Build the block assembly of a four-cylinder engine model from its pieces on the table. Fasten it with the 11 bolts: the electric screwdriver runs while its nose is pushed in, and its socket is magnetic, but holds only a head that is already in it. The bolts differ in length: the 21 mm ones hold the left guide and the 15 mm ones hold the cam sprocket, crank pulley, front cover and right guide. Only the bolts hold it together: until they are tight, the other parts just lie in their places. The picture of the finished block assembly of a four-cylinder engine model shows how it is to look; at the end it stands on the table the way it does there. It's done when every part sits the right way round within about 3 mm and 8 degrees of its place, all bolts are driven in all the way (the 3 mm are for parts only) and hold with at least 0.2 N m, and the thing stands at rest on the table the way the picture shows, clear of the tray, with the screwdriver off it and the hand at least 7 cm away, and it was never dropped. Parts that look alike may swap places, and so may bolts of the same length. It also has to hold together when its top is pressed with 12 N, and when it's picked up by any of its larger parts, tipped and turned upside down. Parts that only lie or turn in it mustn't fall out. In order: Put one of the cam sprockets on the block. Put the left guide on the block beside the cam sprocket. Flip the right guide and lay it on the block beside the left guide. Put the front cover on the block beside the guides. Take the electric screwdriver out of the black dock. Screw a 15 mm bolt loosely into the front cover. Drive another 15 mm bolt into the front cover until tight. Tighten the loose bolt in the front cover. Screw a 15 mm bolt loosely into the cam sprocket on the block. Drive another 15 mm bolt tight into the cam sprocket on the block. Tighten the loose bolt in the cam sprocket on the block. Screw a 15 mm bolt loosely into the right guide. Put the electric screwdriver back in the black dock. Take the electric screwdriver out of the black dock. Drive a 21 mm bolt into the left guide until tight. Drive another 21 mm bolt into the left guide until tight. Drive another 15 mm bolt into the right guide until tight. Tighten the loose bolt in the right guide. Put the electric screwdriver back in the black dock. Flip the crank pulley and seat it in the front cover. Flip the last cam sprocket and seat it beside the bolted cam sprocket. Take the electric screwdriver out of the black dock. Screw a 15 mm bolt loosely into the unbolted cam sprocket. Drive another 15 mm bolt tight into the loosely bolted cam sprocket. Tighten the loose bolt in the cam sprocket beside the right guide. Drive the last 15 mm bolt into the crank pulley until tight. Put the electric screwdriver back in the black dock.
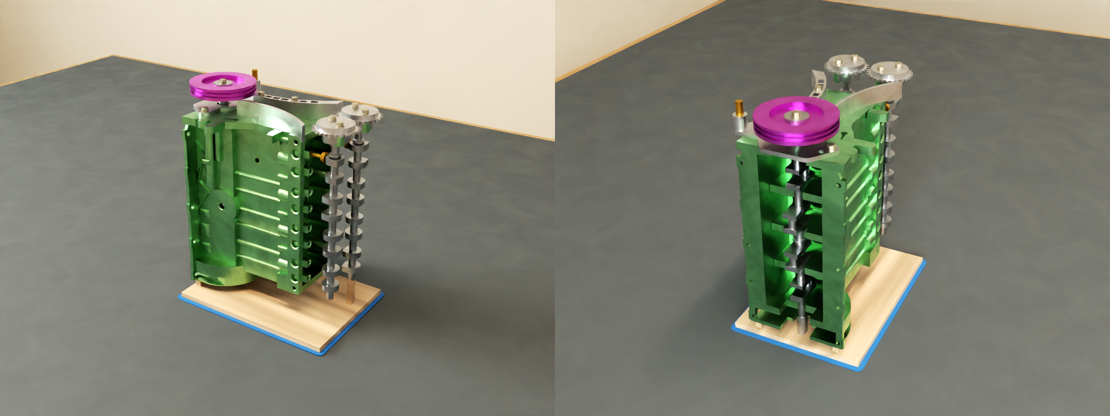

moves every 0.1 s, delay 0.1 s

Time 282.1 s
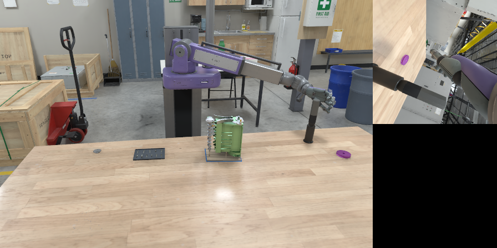C525 R664623556470533411594496466000t565596580i524588609m505593616r486587610l467576596e628598614

R486506481500492500500
R488505485501493500500
R492503491
R496501496500498500500
hold
